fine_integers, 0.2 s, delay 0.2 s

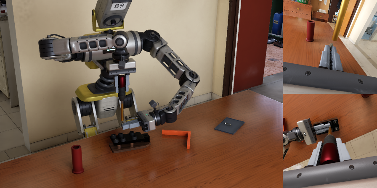R 448 -98 286, 0 0 -100, -11 -99 0, 32. L 449 -89 114, -11 -99 -11, -99 11 0, 4. Base. Camera 1903 -668 916, -84 38 -39, 41 91 0
44772,-9792,28594,-31345,1666,33,3190,44916,-8915,11350,12082,-13443,10749,360,0,0,0

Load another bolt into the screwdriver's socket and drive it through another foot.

44977,-9966,27855,-31345,1672,30,2159,44912,-8918,11355,12086,-13441,10750,589,0,2,2
